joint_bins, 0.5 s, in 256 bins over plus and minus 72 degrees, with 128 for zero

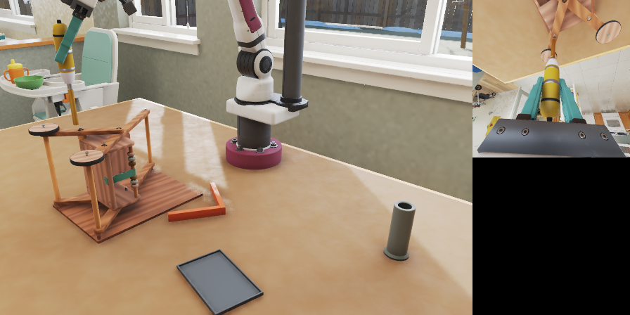R joints 5 15 82 -34 66 13, 493 -100 1119, 44 -27 -86, 51 86 -1, 31. Camera 865 758 1261, -66 -64 -40, -69 72 0

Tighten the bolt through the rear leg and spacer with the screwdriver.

127 126 132 128 125 131 4
